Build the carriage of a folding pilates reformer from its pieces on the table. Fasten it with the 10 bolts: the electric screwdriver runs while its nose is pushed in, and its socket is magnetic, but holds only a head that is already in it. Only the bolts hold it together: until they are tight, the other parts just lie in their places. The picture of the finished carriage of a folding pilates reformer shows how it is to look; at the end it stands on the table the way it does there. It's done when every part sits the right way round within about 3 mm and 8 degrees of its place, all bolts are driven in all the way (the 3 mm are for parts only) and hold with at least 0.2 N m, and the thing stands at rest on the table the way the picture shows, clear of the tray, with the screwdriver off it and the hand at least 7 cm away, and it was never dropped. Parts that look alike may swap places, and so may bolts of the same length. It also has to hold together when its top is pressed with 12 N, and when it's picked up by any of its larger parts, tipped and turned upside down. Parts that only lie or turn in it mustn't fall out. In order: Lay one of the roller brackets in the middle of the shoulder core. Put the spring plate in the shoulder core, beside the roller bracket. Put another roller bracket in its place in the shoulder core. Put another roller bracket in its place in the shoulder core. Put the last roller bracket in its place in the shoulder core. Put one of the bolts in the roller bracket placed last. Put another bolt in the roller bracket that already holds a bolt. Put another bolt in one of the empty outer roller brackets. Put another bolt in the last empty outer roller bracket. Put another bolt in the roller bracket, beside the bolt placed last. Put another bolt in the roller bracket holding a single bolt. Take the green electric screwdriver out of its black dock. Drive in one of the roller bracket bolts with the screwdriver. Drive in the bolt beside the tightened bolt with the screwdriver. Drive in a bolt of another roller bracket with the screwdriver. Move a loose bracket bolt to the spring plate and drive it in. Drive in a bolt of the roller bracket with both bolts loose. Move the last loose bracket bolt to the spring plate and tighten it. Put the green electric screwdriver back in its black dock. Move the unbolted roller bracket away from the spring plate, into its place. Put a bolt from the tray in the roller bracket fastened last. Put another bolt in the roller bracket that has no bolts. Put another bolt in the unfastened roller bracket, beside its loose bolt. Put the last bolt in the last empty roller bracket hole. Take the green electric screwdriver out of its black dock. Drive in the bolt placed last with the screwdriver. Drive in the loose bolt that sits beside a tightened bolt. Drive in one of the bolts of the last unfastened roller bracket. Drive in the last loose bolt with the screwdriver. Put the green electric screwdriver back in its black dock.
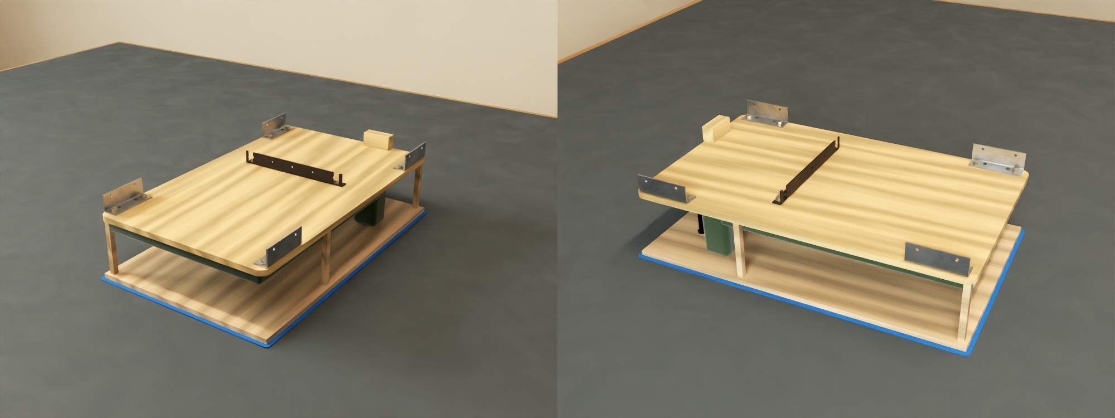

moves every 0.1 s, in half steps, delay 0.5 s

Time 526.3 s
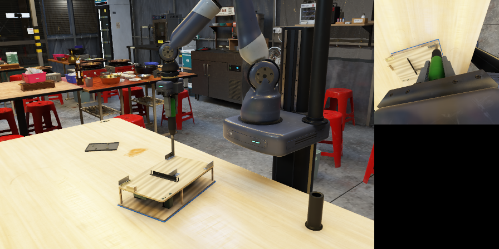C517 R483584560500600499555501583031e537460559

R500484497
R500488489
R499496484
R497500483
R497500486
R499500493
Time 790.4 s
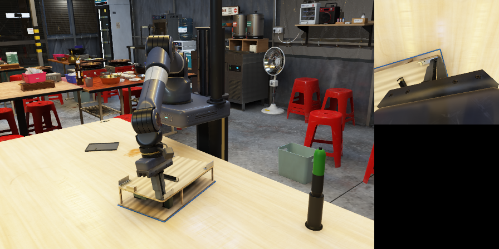C517 R477625479514598490444500417006e475524556

R501498501501500499515
R500498503501500499505
R500498503500500500505
hold
R501496501500500500505
R500496503
R499496504
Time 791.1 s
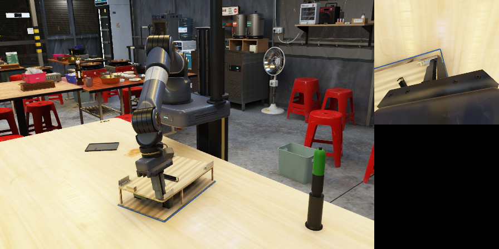C517 R477625478515598491444500417015e475524556

R497494506
R497490506
R497490503
hold
hold
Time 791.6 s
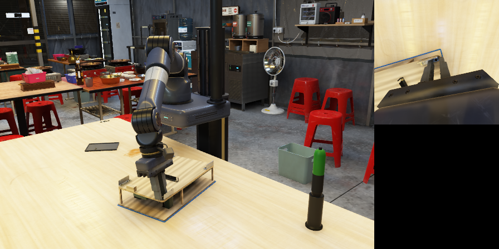C517 R477625479515598491444501417017e475524556

hold
hold
hold
hold
hold
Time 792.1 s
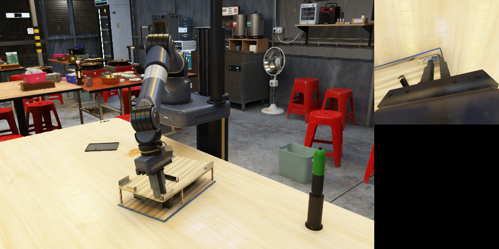C517 R477624479515598491444501417017e475522557

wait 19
R500494503
R500492503
R500486503
R500484506
R497480517503506497500
R490480530506514492500
R478484549510526487500
R468490567517536483500
R462494579520542481500
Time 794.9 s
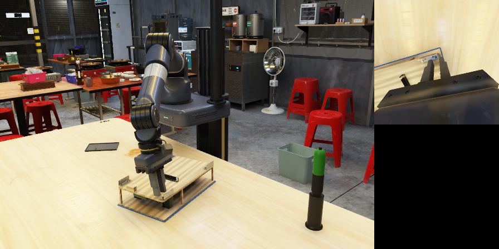C517 R477622479515598491444500417017e475521557

R456496584523546478500
R455496586523548478500
R455496586523550478500
R461496583522550479500
R465498582522548479500
